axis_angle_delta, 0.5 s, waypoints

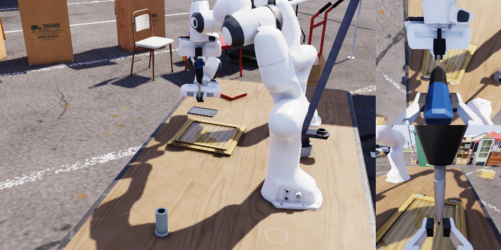R 501 -113 168, -17 98 -14, 99 17 0, 13. L 501 -103 347, 0 -1 -100, -98 -18 1, 32. Camera 34 1705 901, 25 -87 -43, -96 -28 0

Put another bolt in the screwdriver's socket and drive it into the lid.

right position: 0.4 -4.6 -0.1; rotation: -0.73 -0.54 0.41 9.2; gripper: 1.5
left position: 0.1 0.3 1.3; gripper: 0.0
